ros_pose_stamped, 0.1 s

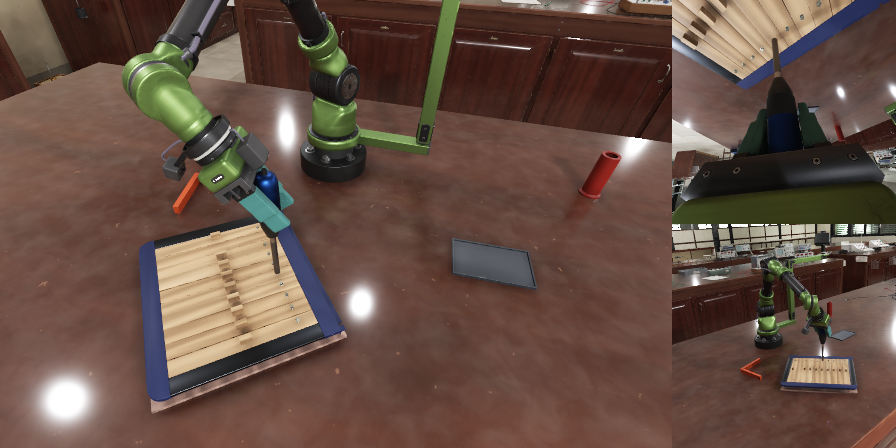R 411 40 170, -16 55 -82, -96 -27 1, 40. Camera 785 231 508, -72 -20 -66, -29 96 2
pose: {position: {x: 0.4110, y: 0.0405, z: 0.1704}, orientation: {x: -0.760, y: 0.575, z: 0.243, w: 0.180}}
gripper: {position: 0.0399}

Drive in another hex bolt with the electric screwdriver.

pose: {position: {x: 0.4110, y: 0.0404, z: 0.1665}, orientation: {x: -0.761, y: 0.574, z: 0.242, w: 0.181}}
gripper: {position: 0.0300}
